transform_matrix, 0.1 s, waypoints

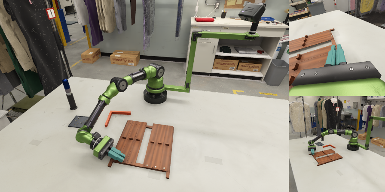R 560 -50 35, 19 95 -26, 98 -19 1, 6. Camera 987 174 691, -80 -21 -56, -24 97 -2
matrix: 0.043 0.982 0.185 0.560 0.256 -0.190 0.948 -0.050 0.966 0.007 -0.259 0.035; gripper: 0.006

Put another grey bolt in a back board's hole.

matrix: 0.046 0.980 0.191 0.561 0.260 -0.196 0.945 -0.047 0.964 0.006 -0.264 0.034; gripper: 0.000
